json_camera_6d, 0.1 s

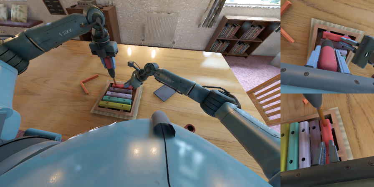R -91 -54 597, -71 32 63, 18 -78 60, 10. L -162 -146 498, 0 60 80, 98 14 -11, 35. Base. Camera 497, 0 -60 -80
{"right": {"position": [-0.091, -0.054, 0.597], "rotation": [-0.687, -0.532, -0.495, 0.177, -0.783, 0.596], "gripper": 0.010}, "left": {"position": [-0.162, -0.146, 0.498], "rotation": [0.174, -0.785, 0.594, 0.985, 0.139, -0.105], "gripper": 0.035}, "base": [0.000, 0.000, 0.000]}

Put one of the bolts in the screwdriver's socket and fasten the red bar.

{"right": {"position": [-0.091, -0.054, 0.598], "rotation": [-0.688, -0.532, -0.494, 0.177, -0.782, 0.597], "gripper": 0.010}, "left": {"position": [-0.162, -0.143, 0.502], "rotation": [0.175, -0.785, 0.594, 0.985, 0.139, -0.106], "gripper": 0.000}, "base": [0.000, 0.000, 0.000]}
